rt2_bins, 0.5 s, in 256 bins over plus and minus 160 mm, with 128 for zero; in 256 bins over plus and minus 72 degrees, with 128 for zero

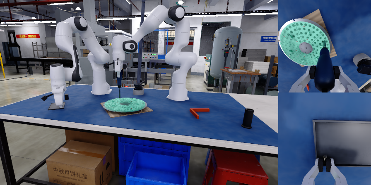R 517 -424 16, 0 0 -100, -83 -56 0, 5. L 289 -83 214, 1 0 -100, -97 -25 -1, 36. Camera 1406 326 380, -95 -21 -24, -22 97 1

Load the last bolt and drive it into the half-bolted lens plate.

0 129 126 128 128 128 128 231 128 128 126 128 128 128 170
